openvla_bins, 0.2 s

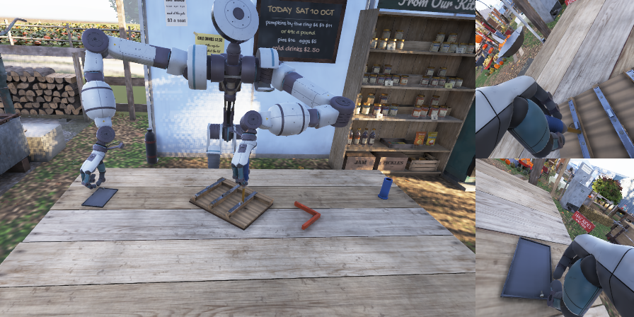R -675 134 1326, -2 93 37, -42 33 -84, 0, tips 24 46 133, 27 71 135, 9 54 93. L 27 91 1202, 17 88 45, 39 -48 79, 21, tips 21 -31 153, 33 -74 154, 9 -72 154. Base. Camera 750, 5 -90 -43

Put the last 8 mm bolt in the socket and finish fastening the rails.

128 128 128 128 128 128 0 128 128 128 128 128 128 128 128 128 128 126 126 128 120 125 14 128 128 128 128 128 128 128 128 128 128 128 128
